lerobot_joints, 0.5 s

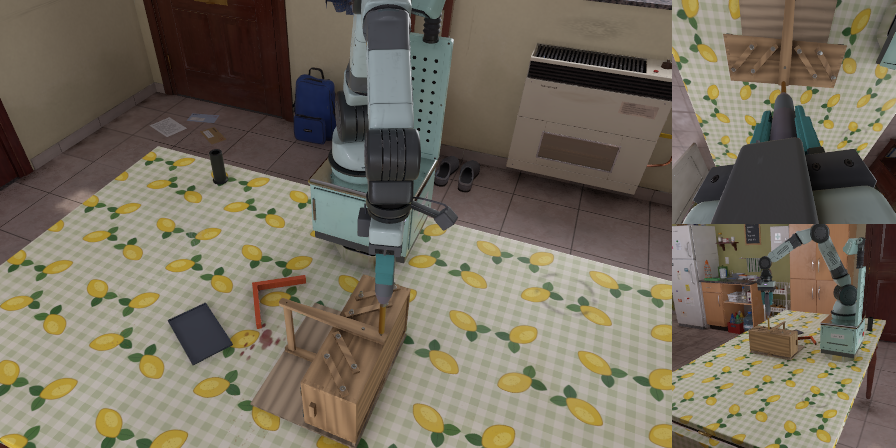R joints -33 20 -7 103 3 57 99, 403 178 1103, 0 0 -100, -96 -26 0, 32. Camera 1009 379 1735, -69 -33 -64, -42 91 -2
{"j1.pos": -33.2, "j2.pos": 20.3, "j3.pos": -7.4, "j4.pos": 102.7, "j5.pos": 3.2, "j6.pos": 57.2, "j7.pos": 99.2, "grip.pos": 34}

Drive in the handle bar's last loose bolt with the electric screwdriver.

{"j1.pos": -33.0, "j2.pos": 20.8, "j3.pos": -7.4, "j4.pos": 103.3, "j5.pos": 3.3, "j6.pos": 56.1, "j7.pos": 98.9, "grip.pos": 19}
